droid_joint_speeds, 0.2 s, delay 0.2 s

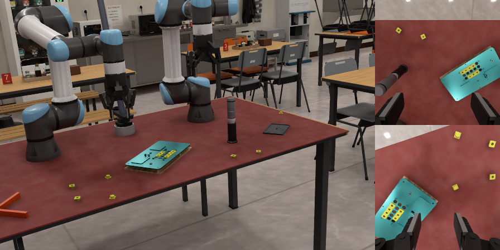R joints 10 1 102 103 90 26, 516 -204 1018, 0 0 -100, -28 -96 0, 45. L joints 14 5 84 89 90 14, 538 160 1116, 1 0 -100, 0 -100 0, 85. Camera 1955 -729 1427, -83 47 -30, 51 86 -6

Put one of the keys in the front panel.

[0.11, -0.02, 0.57, 0.55, 0.01, 0.81, 0.91, 0.00, 0.00, 0.00, 0.00, 0.00, 0.00, 0.00]
